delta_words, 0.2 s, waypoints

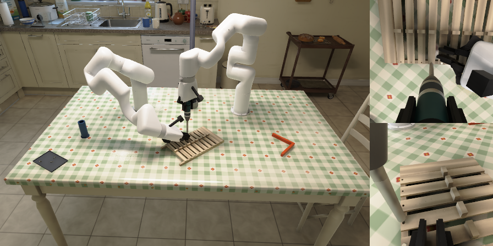R 4 847 1105, 78 50 38, 44 0 -90, 11. L 18 682 1151, 1 100 0, -76 1 -65, 34. Camera 891, 0 57 82, 100 -1 0

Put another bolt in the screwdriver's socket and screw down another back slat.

R left 1 down 2 tipaway 0 open 1 L down 2 tipaway 0 close 34
